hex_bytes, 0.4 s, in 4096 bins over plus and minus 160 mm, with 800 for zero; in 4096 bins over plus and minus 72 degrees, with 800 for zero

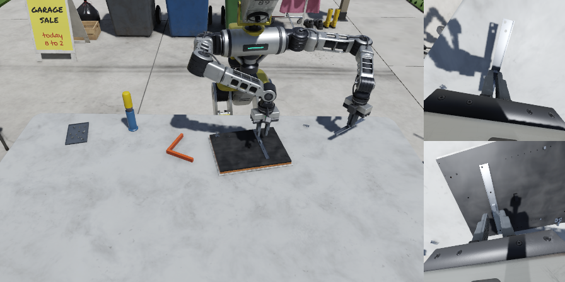R 223 895 1067, -1 100 0, -98 -1 -19, 24. L 646 912 1156, 0 100 0, 55 0 -84, 7. Base. Camera 978, 0 66 75, 100 0 0

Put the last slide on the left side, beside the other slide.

800800800800800800C897F67FA7CC800800800FFF800800800
